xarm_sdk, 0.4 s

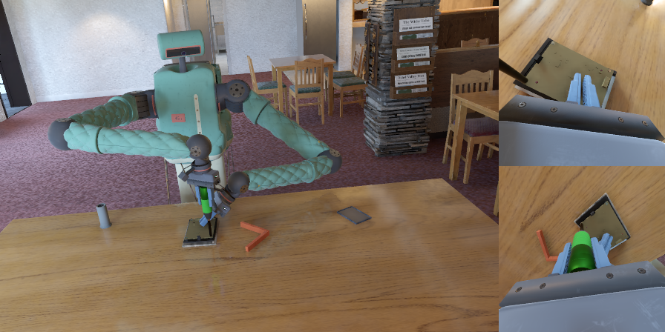R 731 93 170, 0 0 -100, -51 -86 0, 35. L 642 62 39, 15 -74 -66, -98 -21 0, 6. Base. Camera 2022 223 828, -92 2 -38, 6 100 -8
right.set_servo_cartesian([730.7, 93.1, 170.4, -179.9, 0.1, -30.4])
right.set_gripper_position(269)
left.set_servo_cartesian([641.8, 61.8, 39.5, 179.9, -48.8, -78.0])
left.set_gripper_position(48)
base.move(0.0, 0.0, 0.0)

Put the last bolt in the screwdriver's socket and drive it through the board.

right.set_servo_cartesian([730.9, 92.9, 165.2, -179.8, -0.3, -30.4])
right.set_gripper_position(3)
left.set_servo_cartesian([641.4, 61.5, 36.4, 179.7, -48.4, -77.9])
left.set_gripper_position(62)
